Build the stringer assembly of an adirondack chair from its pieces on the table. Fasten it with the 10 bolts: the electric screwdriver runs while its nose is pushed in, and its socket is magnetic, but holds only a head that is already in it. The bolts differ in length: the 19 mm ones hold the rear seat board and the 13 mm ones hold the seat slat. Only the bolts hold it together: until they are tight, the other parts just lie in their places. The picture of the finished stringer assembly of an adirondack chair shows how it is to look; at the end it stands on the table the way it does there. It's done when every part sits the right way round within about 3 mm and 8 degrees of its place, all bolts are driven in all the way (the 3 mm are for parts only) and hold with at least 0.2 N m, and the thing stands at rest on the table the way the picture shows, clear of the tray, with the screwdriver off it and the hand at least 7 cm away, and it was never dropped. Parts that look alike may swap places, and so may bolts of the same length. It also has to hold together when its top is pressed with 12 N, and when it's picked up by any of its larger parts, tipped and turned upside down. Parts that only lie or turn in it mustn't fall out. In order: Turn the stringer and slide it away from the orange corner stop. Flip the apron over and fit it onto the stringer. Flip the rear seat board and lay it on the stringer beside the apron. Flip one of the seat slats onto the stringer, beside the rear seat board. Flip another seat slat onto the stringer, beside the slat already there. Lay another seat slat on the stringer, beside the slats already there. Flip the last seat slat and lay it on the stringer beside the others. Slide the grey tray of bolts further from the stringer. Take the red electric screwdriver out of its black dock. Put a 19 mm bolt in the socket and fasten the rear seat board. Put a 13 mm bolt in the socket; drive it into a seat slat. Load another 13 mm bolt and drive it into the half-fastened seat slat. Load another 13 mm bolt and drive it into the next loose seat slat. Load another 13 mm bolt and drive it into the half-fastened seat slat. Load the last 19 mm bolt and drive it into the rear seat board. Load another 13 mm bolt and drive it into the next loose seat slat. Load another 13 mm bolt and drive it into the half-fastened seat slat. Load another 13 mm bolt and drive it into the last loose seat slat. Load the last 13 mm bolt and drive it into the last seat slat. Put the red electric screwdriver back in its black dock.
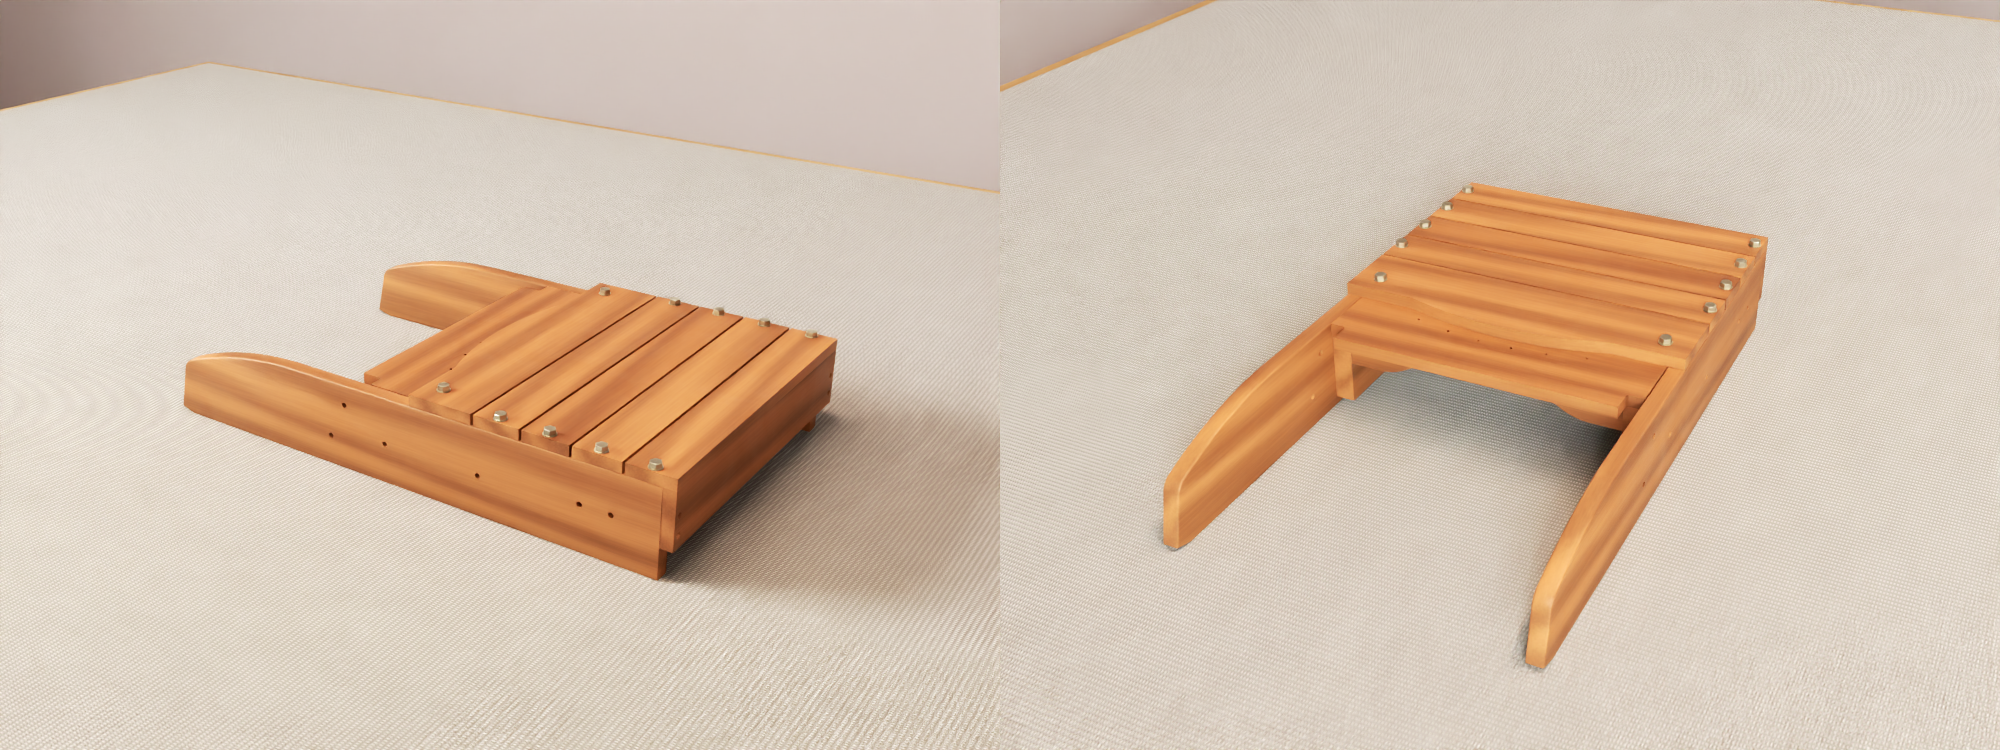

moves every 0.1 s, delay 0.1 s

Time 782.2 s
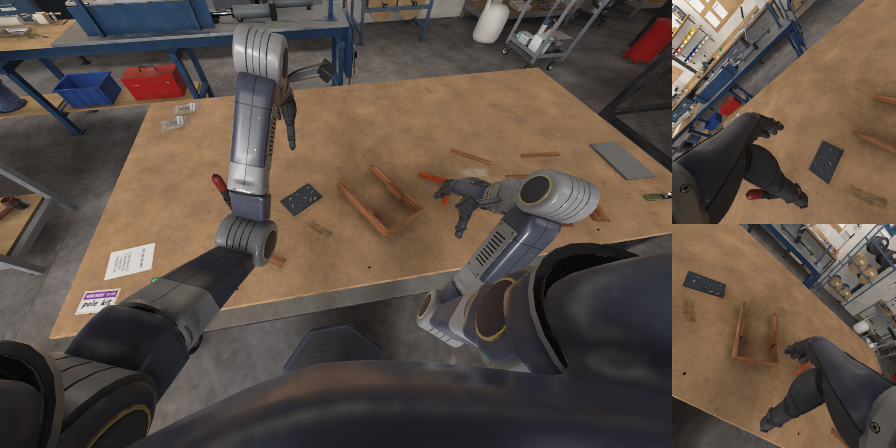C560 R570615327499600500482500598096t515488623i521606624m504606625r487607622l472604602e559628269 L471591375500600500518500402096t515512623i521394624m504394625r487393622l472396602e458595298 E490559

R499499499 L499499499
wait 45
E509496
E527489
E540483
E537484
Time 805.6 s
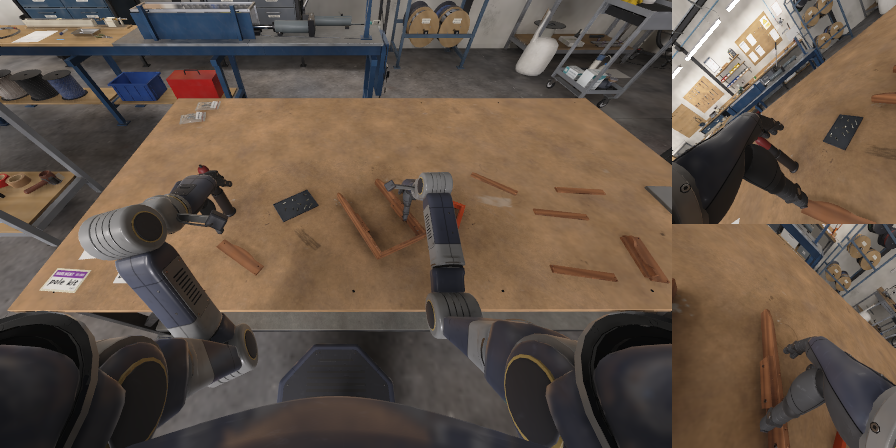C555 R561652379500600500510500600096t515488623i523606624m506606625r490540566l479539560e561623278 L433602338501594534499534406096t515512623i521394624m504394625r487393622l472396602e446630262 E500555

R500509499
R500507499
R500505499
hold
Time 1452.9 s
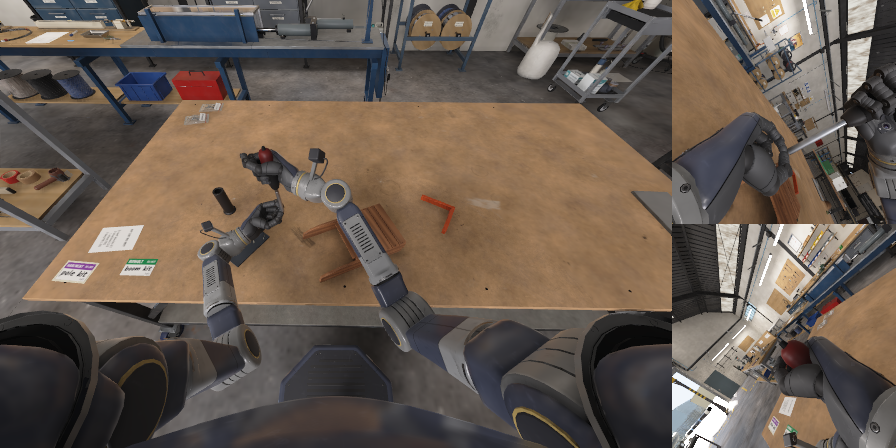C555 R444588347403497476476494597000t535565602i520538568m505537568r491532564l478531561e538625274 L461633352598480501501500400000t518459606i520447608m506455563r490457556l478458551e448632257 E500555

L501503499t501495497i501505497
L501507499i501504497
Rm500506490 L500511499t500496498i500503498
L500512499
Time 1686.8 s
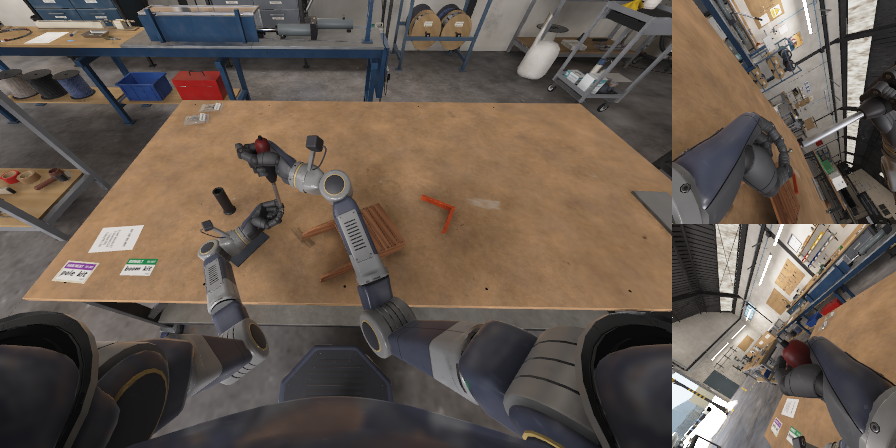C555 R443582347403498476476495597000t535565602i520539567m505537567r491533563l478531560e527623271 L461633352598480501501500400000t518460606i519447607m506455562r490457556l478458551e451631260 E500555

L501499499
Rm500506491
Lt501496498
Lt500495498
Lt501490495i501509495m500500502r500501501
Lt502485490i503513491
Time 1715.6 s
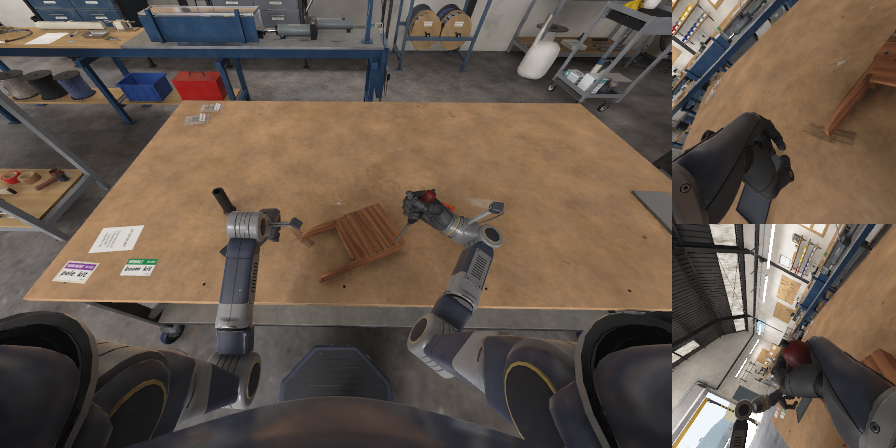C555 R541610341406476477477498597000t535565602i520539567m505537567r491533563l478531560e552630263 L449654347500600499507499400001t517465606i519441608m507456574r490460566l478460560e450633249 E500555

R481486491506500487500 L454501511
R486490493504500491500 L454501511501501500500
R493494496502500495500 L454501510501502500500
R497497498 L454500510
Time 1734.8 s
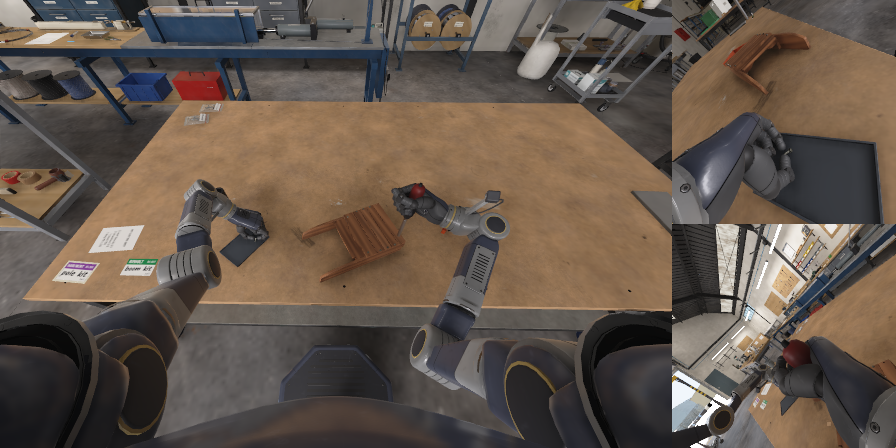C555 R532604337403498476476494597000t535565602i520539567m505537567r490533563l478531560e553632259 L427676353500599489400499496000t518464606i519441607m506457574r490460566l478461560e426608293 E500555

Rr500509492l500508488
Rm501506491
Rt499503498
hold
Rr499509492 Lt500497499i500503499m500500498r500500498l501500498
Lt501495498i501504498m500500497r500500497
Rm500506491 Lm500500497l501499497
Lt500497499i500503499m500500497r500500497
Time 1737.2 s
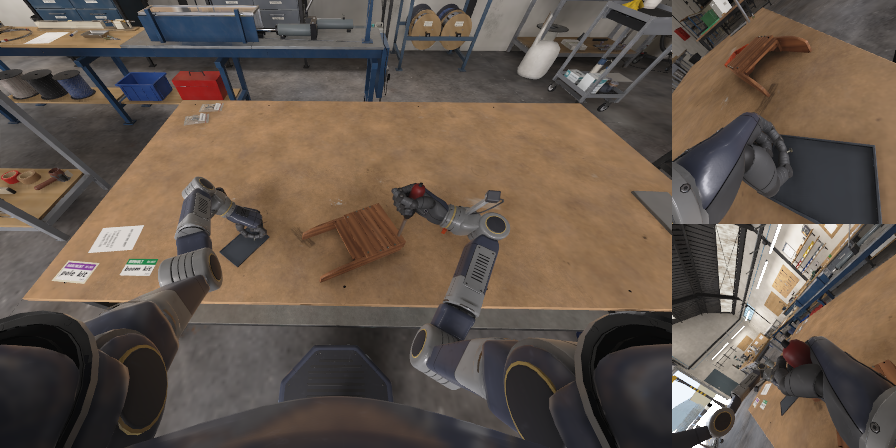C555 R532604337403498476476494597000t535565602i520539567m505537567r491533563l478531560e553632259 L428673353500599489400499495000t518459606i519447607m507455563r490457556l478458551e427609291 E500555

L500499499
hold
hold
hold
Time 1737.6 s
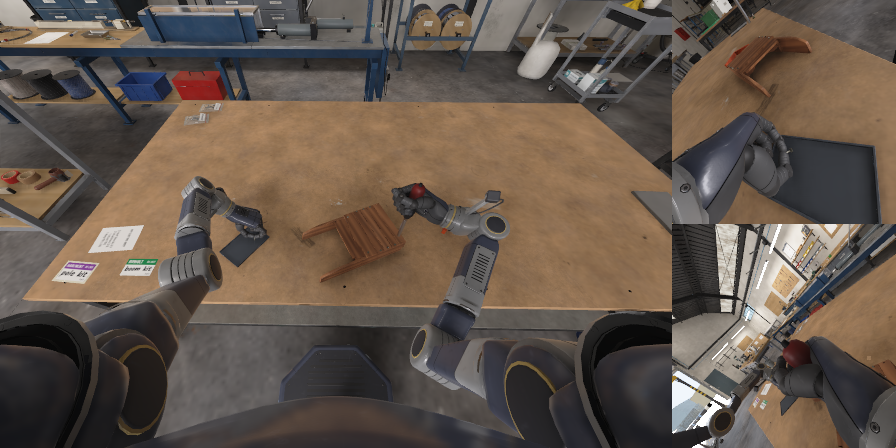C555 R532604337403498476476494597000t535565602i520539567m505537567r491533563l478531560e553631259 L428673353500599489400499495000t518459606i519446607m507455563r490457556l478458551e427609291 E500555

Rr500509491
L500498498500498500500
L500496498500497500500
L500494499500495500500
Rr499509492 L500493499500492500500
L499491499500490500500
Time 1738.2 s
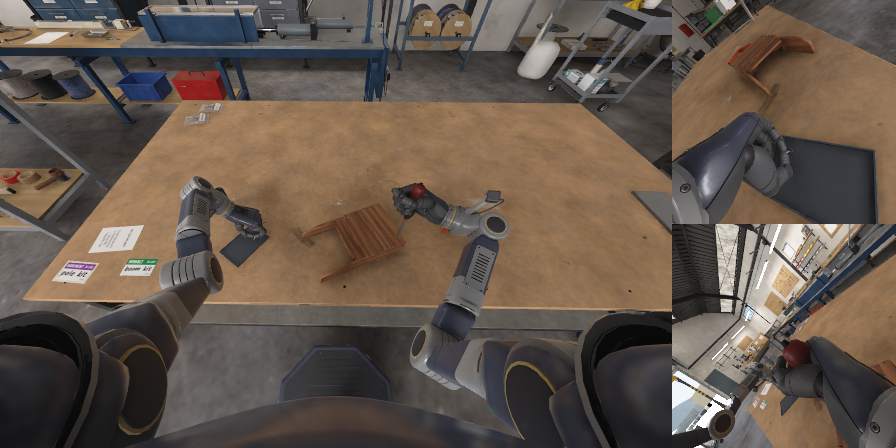C555 R532604337403498476476494597000t535565602i520539567m505537567r491533563l478531560e553631259 L427672353500599489400499491000t518459606i519446607m507455563r490457556l478458551e427611290 E500555

Rm501506491 L499489498500488500500
L499487498501486500500
L499486499500484500500
L500485499500482500500
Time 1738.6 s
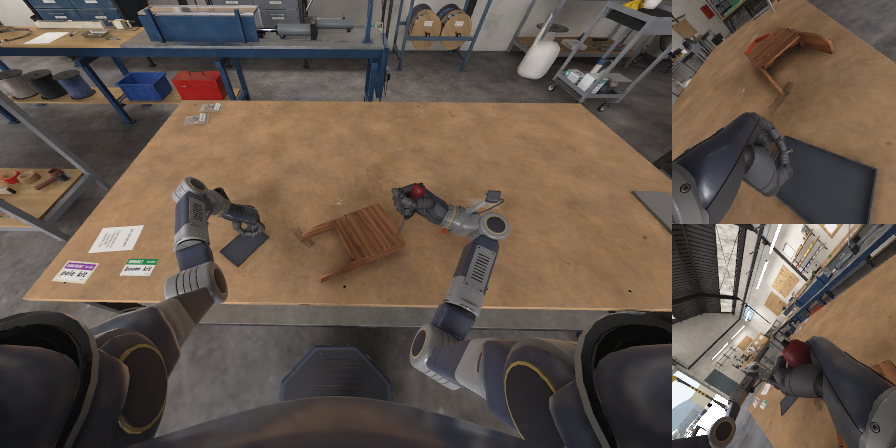C555 R532604337403498476476494597000t535565602i520539567m506537567r491533563l478531560e553631259 L427667353502599489404499473000t518459606i519446607m507455563r490457556l478458551e429616285 E500555

Rm500506491 L500484499500482500500
L501485498500482500500
Rr498509492 L501485499500481500500
L502486498500481500500
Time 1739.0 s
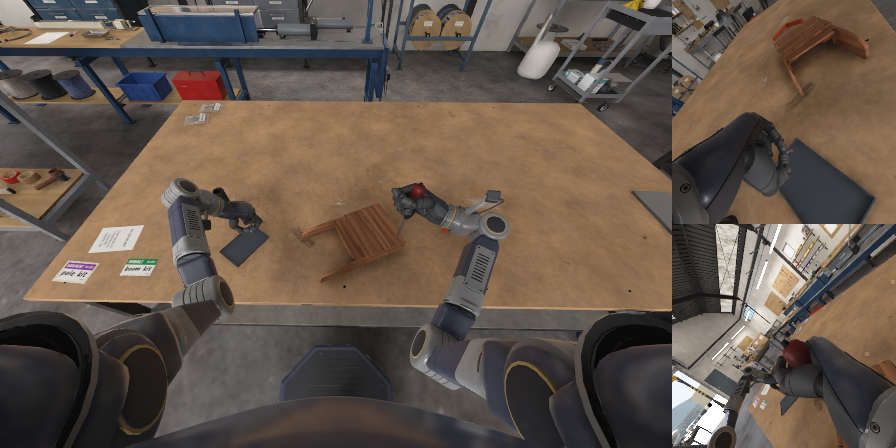C555 R532604337403498476476494597000t535565602i520539567m506537567r491533563l478531560e553632259 L427661353505599490415499448000t518459606i519446607m507455563r490457556l478458551e432621279 E500555

Rm499506491 L502487498500482500500
L502487498500482500500
L502487499500482500500
L503487499500482500500
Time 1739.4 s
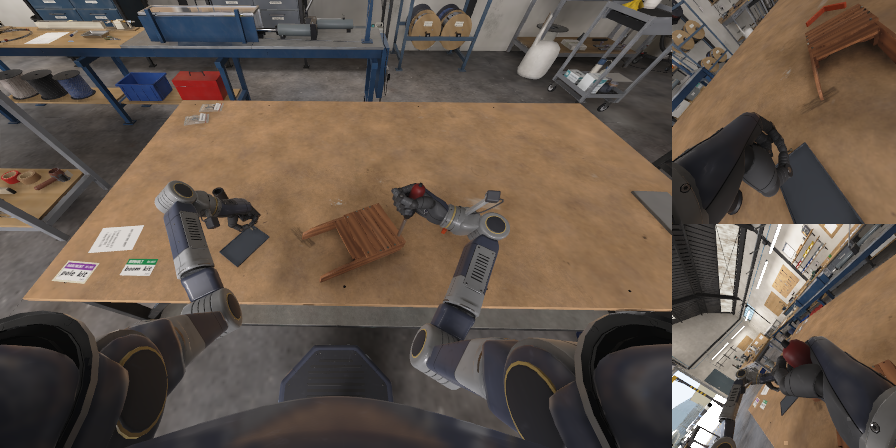C555 R532604337403498476476494597000t535565602i520539567m505537567r490533563l478531560e553632259 L428655353507599492433499426000t518459606i519447607m507455563r490457556l478458551e437625274 E500555

Rr499509492 L504488498500481500500
Rl500511488 L505488498500481500500
L505488499500482500500
L505489499500482500500
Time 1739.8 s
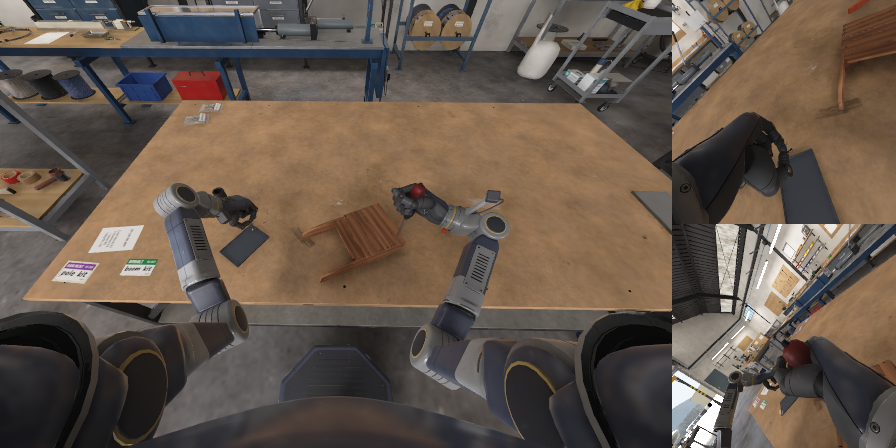C555 R532604337403498476476494597000t535565602i520539567m505537567r490533563l478531560e553631259 L429649353509599495457499410000t518459606i519447607m507455563r490457556l478458551e441628269 E500555

L505489498500482500500
L506490498500484498500
L506491498500486496500
L505491498499487494500
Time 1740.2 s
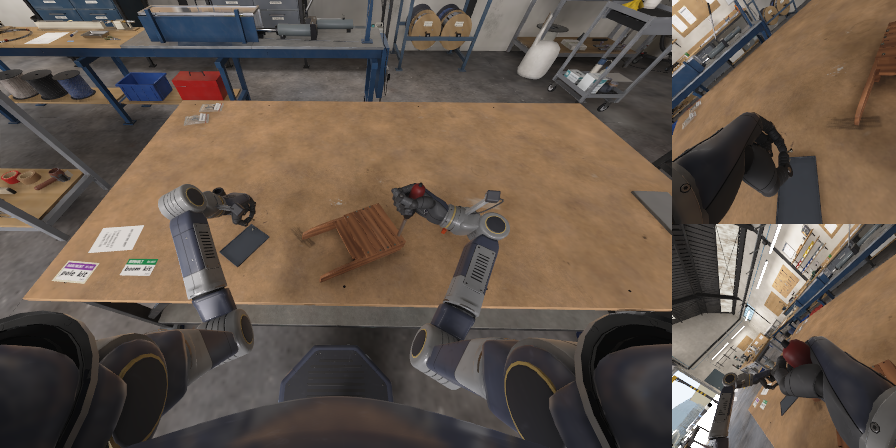C555 R532604337403498476476494597000t535565602i520539567m505537567r491533563l478531560e553631259 L431645353512599498482500402000t518459606i519447607m507455563r490457556l478458551e444629265 E500555

Rm500506491l499510488 L506491499499490492500
R498498499 L506492499500493489500
R496498499 L506493498500495487500
R491496500 L505493498499497485500
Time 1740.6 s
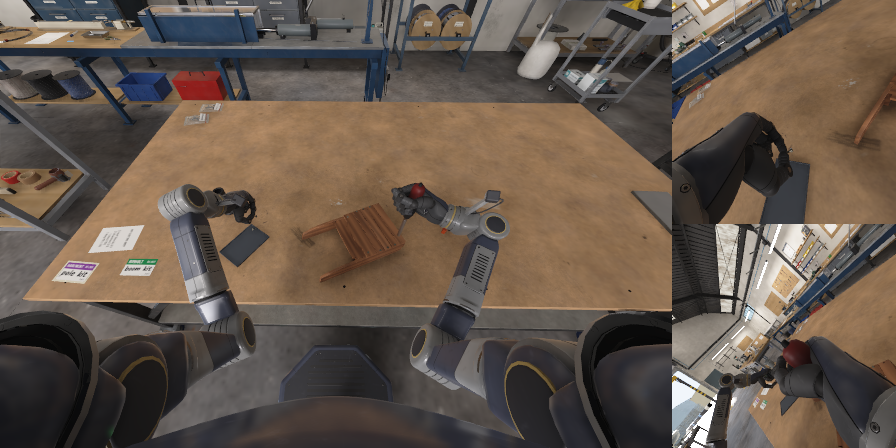C555 R532604337403498476476494597000t535565602i520539567m505537567r491533563l478531560e553632259 L434641353524597500498500400000t518459606i519447607m507455563r490457556l478458551e445630264 E500555

R486494501 L506494499499499483500
R480492502r500509492 L506494499500499481500
R474491502 L506495498500500481500t501496498
R468488503 L507495498500500481500
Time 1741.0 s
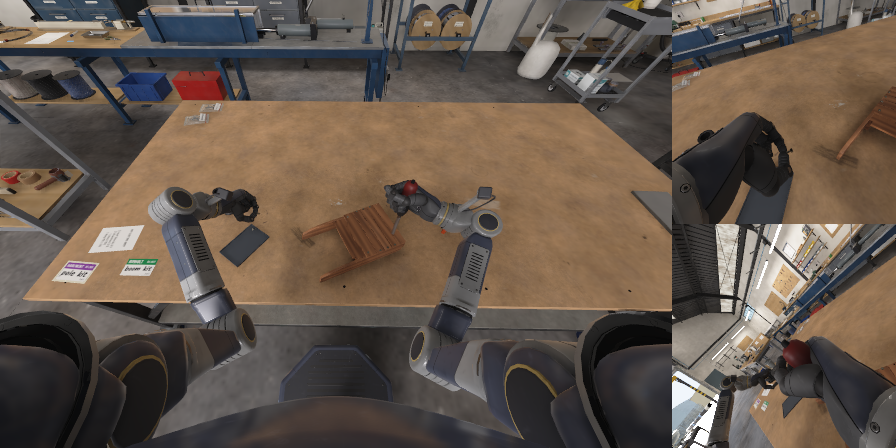C555 R526602338403498476476494597000t535565602i520539567m505537567r491533563l478531560e552632258 L438639352548588500501499400000t518459606i519447607m507455563r490457556l478458551e444629265 E500555

R463486504r499509492 L507496499500500481500
R459484505 L508497499501500482500
R456484505 L509497498501500482500
R455483505 L509497498500500481500
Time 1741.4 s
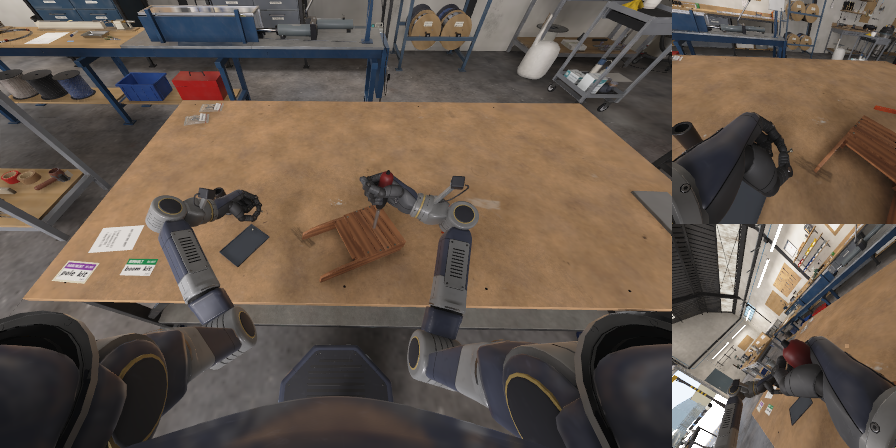C555 R510597340403498475475494597000t535565602i520539567m505537567r491533563l478531560e550632258 L442636352570571500501500400000t518459606i519447607m507455563r490457556l478458551e444629266 E500555

R455483505500501499500 L509497498500500481500
R455483505m501506491 L510498499500500481500t500496498
R455483505i501507490 L511499499500500482500
R455484506 L512500498500500482500
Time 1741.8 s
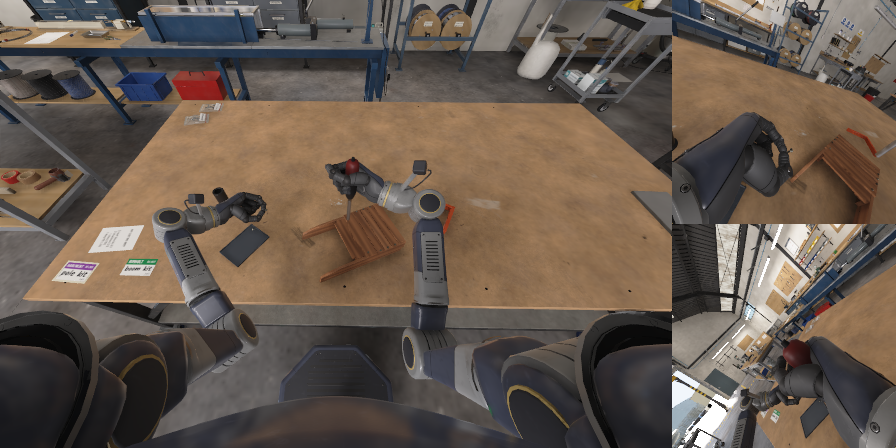C555 R490590342403498475475495597000t535565602i520539567m506537567r491533563l478531560e548631261 L447635352588548501501500400000t518459606i519447607m507455563r490457556l478458551e445630265 E500555

R456483506 L512500498500500481500
R457484505 L512500498500500481500
R458485505m500506491r498509492 L512500498500500482500
R461488505 L513501498500500482500
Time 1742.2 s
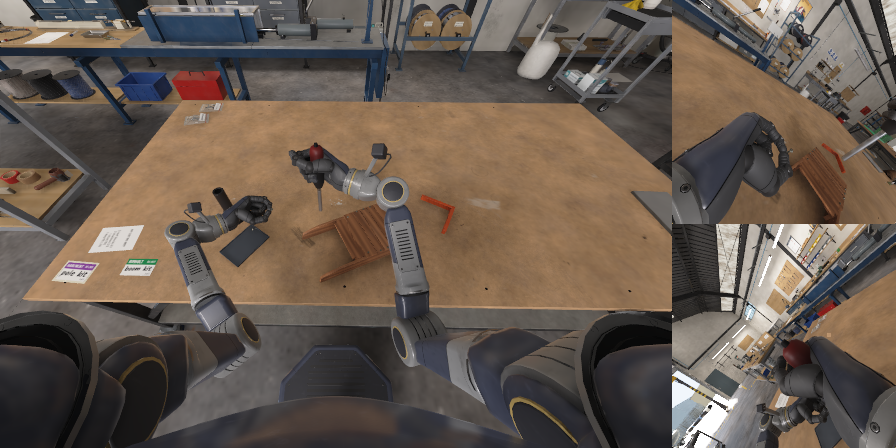C555 R470583345403498475475495597000t535565602i520539567m506538567r491533563l478531560e543628267 L453634352598522501501500400000t518459606i519447607m507455563r490457556l478458551e447630262 E500555

R465490504 L513501499500500482500
R470493503m499506491 L512500499500499484500
R475496502 L511500498500499487500
R480499501 L509501498500500490500
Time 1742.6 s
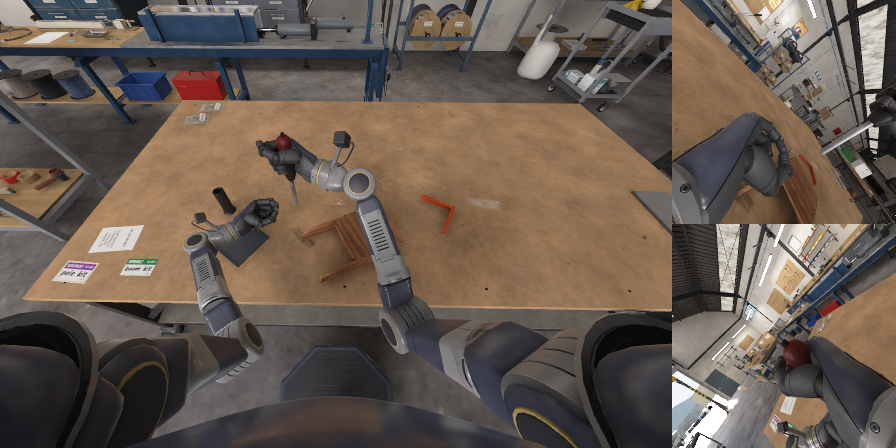C555 R454579347403498475476495597000t535565602i520539567m506538567r490533563l478531560e537625273 L458633352600495501501500400000t518459606i519447607m507455563r490457556l478458551e449631260 E500555

R484502500 L507500498500500491500
R488503500 L505500499500500493500
R492504500 L504500499500500496500
R495504499r499509493 L503499499
